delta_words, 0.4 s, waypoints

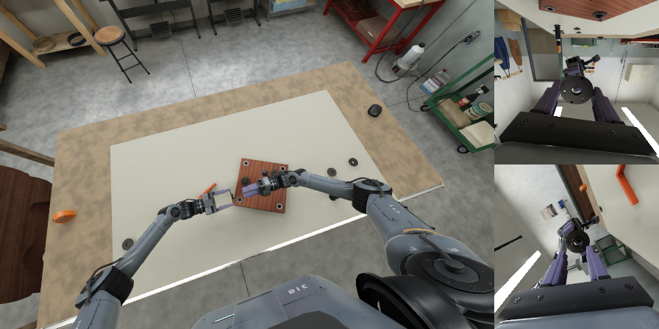R -9 789 161, -95 0 -30, 9 96 -28, 37. L -83 791 139, 95 5 30, -29 -17 94, 60. Base. Camera 1023, 0 93 36, 100 0 0

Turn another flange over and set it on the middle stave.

R right 0 tipaway 0 L right 12 up 1 away 4 tipaway 1 tipright 2 close 4
